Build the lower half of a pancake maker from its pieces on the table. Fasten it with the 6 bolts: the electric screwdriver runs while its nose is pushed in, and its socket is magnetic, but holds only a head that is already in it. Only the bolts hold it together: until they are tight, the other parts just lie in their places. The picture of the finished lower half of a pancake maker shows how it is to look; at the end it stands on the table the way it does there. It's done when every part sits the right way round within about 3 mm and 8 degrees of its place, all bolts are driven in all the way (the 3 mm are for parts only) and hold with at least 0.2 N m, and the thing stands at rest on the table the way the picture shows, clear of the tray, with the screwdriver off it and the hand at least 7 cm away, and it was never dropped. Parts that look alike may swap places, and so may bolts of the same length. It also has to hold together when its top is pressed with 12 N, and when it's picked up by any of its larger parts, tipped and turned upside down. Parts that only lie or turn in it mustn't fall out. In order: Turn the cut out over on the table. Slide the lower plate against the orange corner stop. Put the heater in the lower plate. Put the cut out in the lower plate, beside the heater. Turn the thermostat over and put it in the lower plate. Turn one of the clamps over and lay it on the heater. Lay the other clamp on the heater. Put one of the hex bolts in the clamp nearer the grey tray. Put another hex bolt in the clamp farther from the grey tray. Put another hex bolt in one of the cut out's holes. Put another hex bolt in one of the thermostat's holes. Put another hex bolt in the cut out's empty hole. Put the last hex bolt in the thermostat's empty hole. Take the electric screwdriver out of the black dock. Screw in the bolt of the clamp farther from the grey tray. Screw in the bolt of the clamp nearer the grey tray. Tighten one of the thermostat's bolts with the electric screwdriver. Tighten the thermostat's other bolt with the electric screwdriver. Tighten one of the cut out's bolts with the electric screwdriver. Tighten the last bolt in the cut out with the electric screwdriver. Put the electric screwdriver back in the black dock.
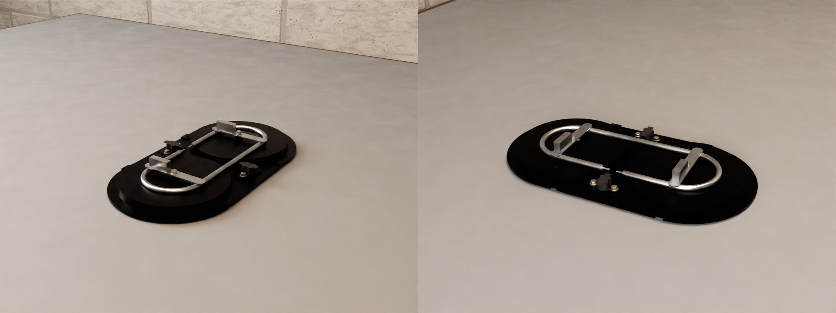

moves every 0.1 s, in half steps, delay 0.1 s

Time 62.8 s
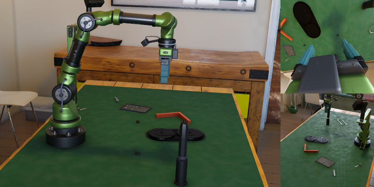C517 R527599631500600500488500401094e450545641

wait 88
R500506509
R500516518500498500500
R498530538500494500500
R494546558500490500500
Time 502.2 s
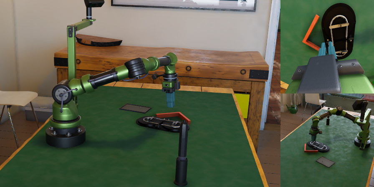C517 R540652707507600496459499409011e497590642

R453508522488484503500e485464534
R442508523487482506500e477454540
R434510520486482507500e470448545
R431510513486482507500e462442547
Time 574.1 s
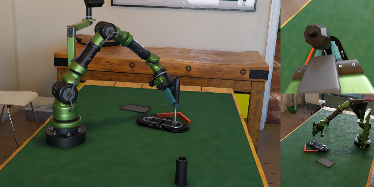C517 R545640690549577459437499423028e464557671

R503502496
hold
R504502498
hold
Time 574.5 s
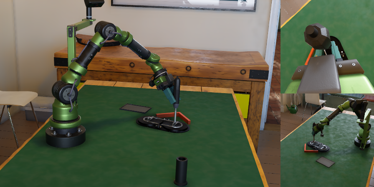C517 R545640689549577460437500422028e464557671

hold
R502502499
hold
hold
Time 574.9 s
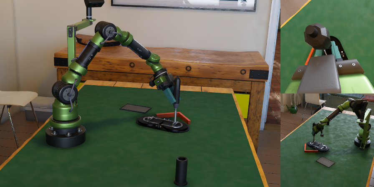C517 R545640690549577460437499422028e464557671

hold
hold
hold
hold
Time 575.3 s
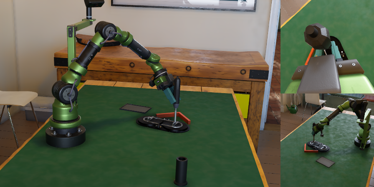C517 R545640690549577460437499422028e464557671

R504504498
hold
R503504501
hold
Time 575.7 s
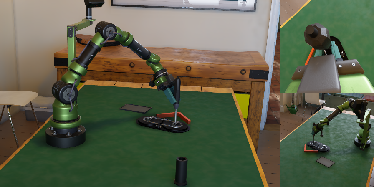C517 R546641689549577459437499423028e464557671

R499502503
R497502499
hold
hold
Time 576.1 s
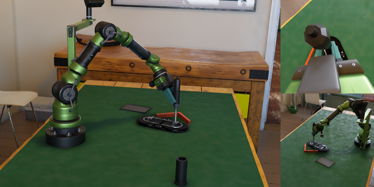C517 R546641689550577459437500422028e464557671

R500502500
hold
hold
hold
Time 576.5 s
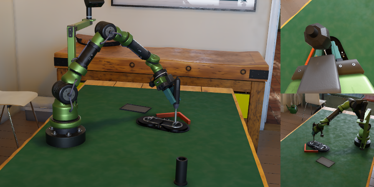C517 R546641689550577459437500422028e464557671

hold
hold
hold
hold
hold
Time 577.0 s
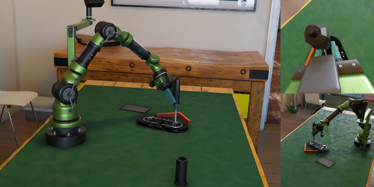C517 R546641689550577459437500423028e464557671

hold
hold
hold
hold
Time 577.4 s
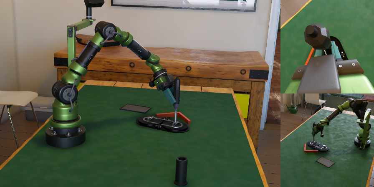C517 R546641689550577459437500423028e464557671

hold
hold
hold
hold
R500504500
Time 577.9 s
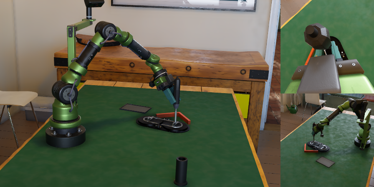C517 R546641689550577459437500422028e464557671

R499506498
R499512498
R499516498
R499514498
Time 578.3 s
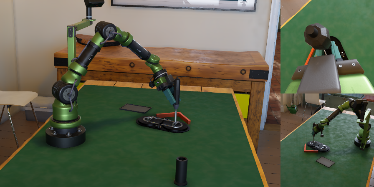C517 R545641689550577460437500422028e464557671

R499512498
hold
R499514498
hold
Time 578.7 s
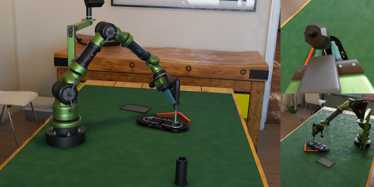C517 R545642689550577460437500422028e464557672

R499516498
hold
hold
R499516498
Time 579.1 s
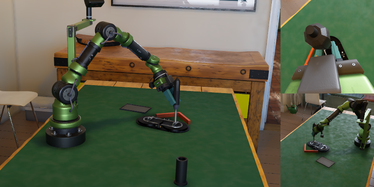C517 R545642689550577459437500422028e464557672

hold
hold
hold
hold
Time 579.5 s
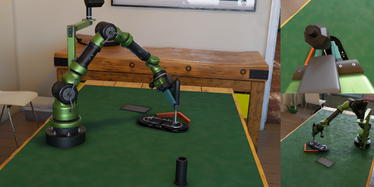C517 R545642689550577459437500422028e465557672

hold
hold
hold
hold
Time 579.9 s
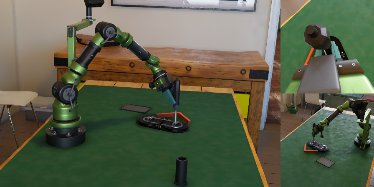C517 R545642689550577459437500422028e465557672

hold
hold
R499514498
hold
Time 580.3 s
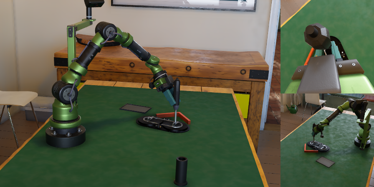C517 R545642689550577459437500422028e465557672

hold
hold
hold
hold
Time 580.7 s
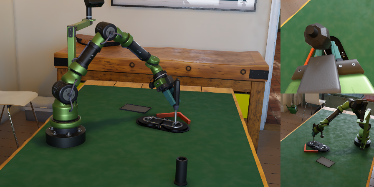C517 R545642689550577459437500422028e465558672

hold
hold
hold
hold
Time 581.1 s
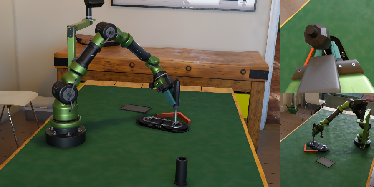C517 R546642689550577459437500422028e465558672

hold
hold
hold
hold
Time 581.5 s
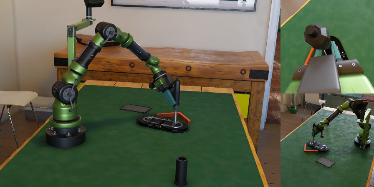C517 R546642689550577459437500422028e465558672

hold
hold
hold
hold
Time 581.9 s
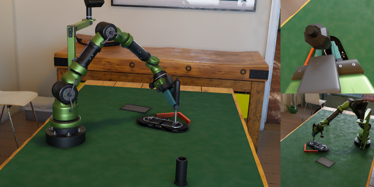C517 R546642689550577459437500422028e465558672

hold
hold
hold
hold
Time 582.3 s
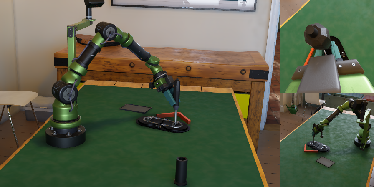C517 R546642689550577459437500422028e465558672

R499508498
R499502498
R497498504496500497500
R491496509490502489500
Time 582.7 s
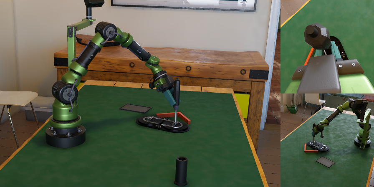C517 R546642689550577460437500422028e465557672

R485498516483502482500
R480502523475502476500
R476504525472500473500e491524551
R477508522474500473500e501530544
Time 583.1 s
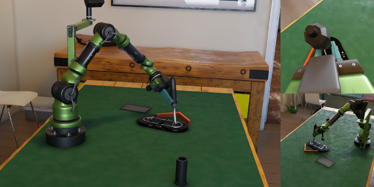C517 R542642693558564450436498423028e462559679

R479506521477500475500e505530535
R480502518482500480500e506528531
R485496516487500486500
R492490511e504506503
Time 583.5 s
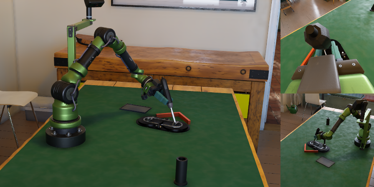C517 R538643697568543441436496424028e462565687

R495490504
hold
hold
hold
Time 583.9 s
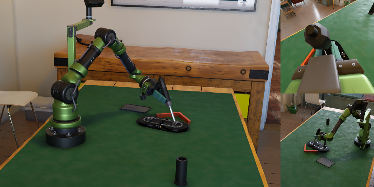C517 R536642698569539439436496424028e462566688

hold
hold
hold
hold
